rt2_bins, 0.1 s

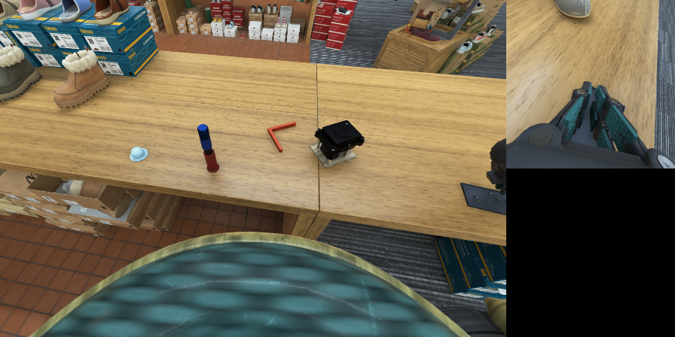R 529 -822 56, 4 -67 -74, -100 -6 0, 10. Base. Camera 123 3 653, 59 3 -81, 6 -100 0

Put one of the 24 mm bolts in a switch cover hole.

0 128 129 127 121 128 128 232 128 128 128
